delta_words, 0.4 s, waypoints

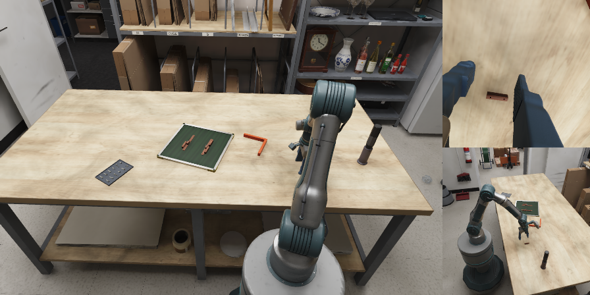R 381 878 980, -2 98 22, -1 -22 98, 66. Base. Camera 926, 1 63 77, 100 -1 0

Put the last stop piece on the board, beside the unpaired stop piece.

R right 7 down 10 away 1 cw 2 tipright 1 B500500500
